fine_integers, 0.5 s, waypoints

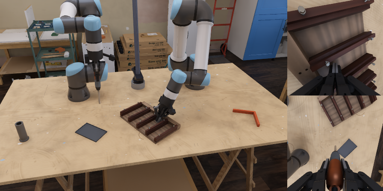R 358 -281 1053, 0 -1 -100, 100 0 0, 30. L 443 40 793, 7 -39 -92, 15 -91 40, 0. Camera 1469 -268 1615, -83 18 -53, 20 98 1
35768,-28111,105260,22115,22211,-123,2991,44270,3985,79340,27269,2308,562,0

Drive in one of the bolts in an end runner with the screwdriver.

33069,-16331,101760,23880,20400,67,2011,44093,4118,78772,27335,2264,502,0
